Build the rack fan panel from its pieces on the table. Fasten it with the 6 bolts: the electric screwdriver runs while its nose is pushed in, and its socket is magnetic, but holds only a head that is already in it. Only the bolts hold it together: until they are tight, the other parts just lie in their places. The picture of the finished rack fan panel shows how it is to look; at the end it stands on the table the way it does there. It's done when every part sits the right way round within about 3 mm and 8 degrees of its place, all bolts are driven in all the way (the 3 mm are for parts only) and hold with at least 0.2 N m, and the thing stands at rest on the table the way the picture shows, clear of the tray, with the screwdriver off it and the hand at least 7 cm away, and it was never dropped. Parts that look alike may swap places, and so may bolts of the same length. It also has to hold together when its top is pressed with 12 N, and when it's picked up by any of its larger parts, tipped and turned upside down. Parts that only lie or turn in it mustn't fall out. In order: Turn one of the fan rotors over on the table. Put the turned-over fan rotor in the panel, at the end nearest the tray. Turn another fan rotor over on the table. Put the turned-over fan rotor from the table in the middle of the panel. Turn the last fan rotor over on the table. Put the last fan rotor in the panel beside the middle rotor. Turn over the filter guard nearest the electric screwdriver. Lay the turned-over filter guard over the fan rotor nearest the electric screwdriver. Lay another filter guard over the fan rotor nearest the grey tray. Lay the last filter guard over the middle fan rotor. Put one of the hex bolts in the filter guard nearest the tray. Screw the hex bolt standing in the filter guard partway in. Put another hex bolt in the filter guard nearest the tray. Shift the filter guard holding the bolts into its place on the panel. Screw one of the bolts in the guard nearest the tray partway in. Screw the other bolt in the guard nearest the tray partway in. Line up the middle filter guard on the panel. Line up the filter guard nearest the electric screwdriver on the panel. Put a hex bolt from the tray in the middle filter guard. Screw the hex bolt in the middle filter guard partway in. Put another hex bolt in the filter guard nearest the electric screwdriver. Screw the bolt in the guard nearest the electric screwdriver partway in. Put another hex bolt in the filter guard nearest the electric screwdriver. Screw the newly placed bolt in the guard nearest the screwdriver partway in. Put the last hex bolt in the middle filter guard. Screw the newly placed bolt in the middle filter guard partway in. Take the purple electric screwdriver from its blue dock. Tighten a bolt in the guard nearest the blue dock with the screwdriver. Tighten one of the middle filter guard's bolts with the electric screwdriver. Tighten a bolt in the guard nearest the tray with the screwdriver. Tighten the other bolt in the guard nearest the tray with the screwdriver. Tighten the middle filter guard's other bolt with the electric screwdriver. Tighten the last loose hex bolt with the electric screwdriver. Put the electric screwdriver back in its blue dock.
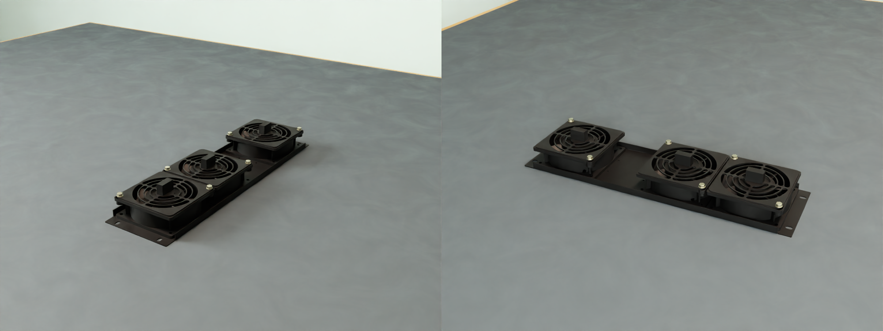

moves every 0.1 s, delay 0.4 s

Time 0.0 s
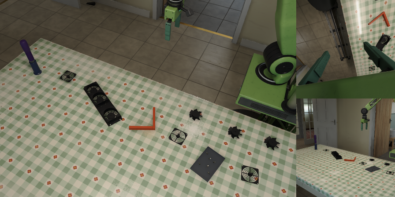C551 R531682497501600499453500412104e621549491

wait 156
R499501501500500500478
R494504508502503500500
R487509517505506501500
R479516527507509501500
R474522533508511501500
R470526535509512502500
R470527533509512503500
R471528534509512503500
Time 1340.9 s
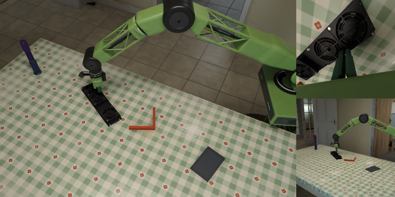C551 R433768476499600500482499598005e531642475

R500500500500500500505
hold
hold
hold
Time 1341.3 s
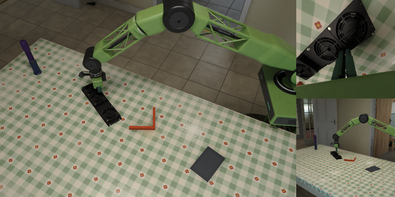C551 R433768476499600500482499598005e531642475

hold
hold
hold
hold
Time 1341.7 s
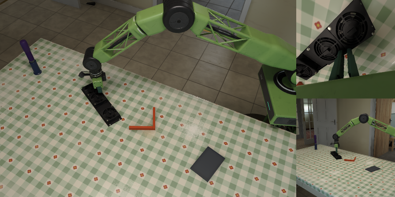C551 R433768476499600500482499598011e531642475

hold
hold
hold
hold
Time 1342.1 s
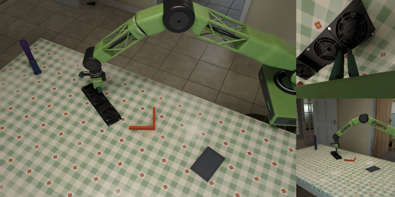C551 R433768476499600500482499598011e531642475

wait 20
R500496500
R500488500
R500477500500498500500
R500467501500492500500
R500460502500486500500
R500453503500481499500
R502449504500477499540
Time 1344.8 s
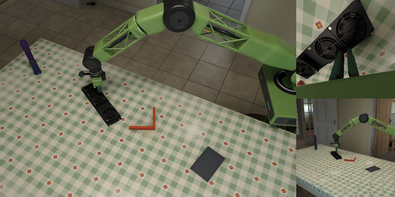C551 R433766476499600500482499598011e532641475

R502446505500475499540
R502445505500475499540
R500449504500475499536
R500453504500477500500
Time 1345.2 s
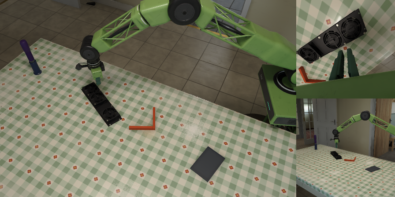C551 R433749477499600500464500593011e536632475

R499456505500479500500
R499463505500483500500
R499475503500489500500
R500486501500493500500
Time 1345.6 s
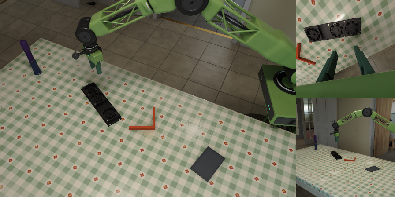C551 R434729478500600500435500576048e542622476

hold
R500499501
hold
hold
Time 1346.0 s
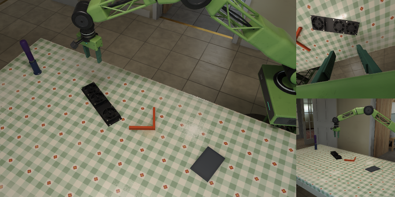C551 R434710481499600499416500554062e546617477

hold
B502499500
B508497501
R499501500 B517494501
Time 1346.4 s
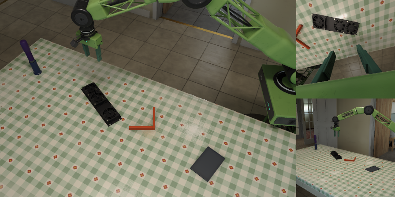C551 R434709481499600499414500551062e546617477

B526490501
B534486502
B542483503
B548481503
B553478503
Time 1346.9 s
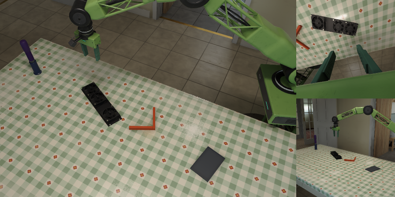C551 R431709482499600499414500551062e543617478

B557476504
R500500500 B561475504
B564474504
B565473504
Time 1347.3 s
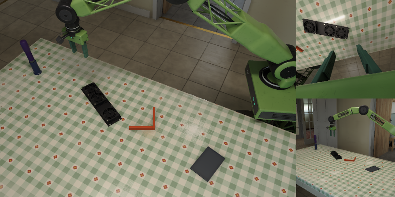C551 R415709488499600499414500551062e526617486

B565473504
B563473504
B561474504
B558475504
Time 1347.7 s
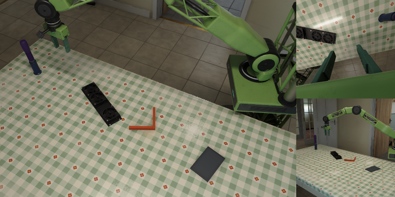C551 R393709497499600499413500550062e502617497

B554476504
B549479503
B542482502
B535484502
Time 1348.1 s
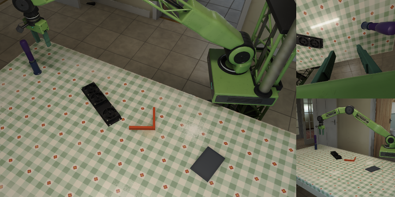C551 R363709509499600499413500549062e475617509

B528487502
B520491502
B511495501
hold
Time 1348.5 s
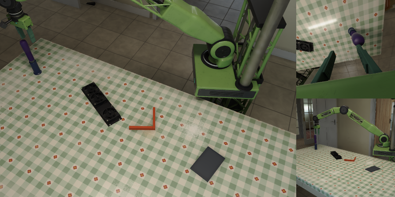C551 R345709516500600499412500548062e454617518

hold
hold
hold
hold
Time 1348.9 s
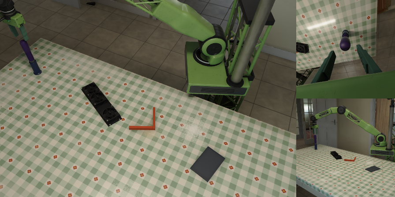C551 R334709521500600499412500547062e446617522

hold
hold
hold
hold
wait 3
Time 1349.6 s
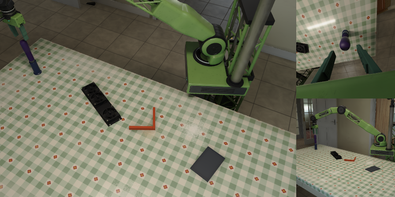C551 R334709521499600499412500547062e446617522

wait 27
R499507499
R498516498
R498523497
R500524497
R501523498
R502522499
R501521499
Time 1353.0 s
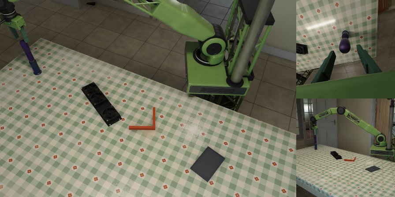C551 R333712521499600499412500547062e445618522

R501520500
R500517500
R500512501
R500507500
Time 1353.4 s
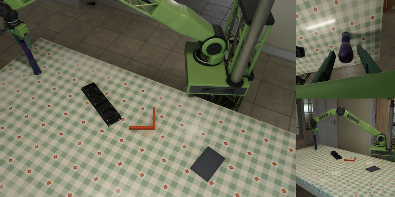C551 R334724520500600499412500547062e443621522

hold
hold
R499499500500499500460
R499499500500499500460
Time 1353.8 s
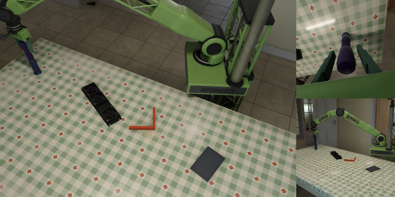C551 R334730520500600499412500547062e441624522

R500500500500500500460
R501500500500500500460
R500500500500500500490
R500500500500500500490
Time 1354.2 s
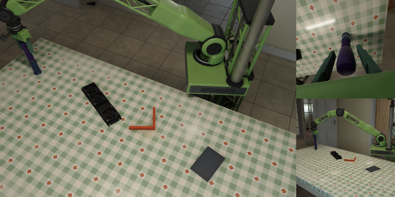C551 R334730520500600499412500547062e441624522

R501500500500500499490
hold
hold
hold
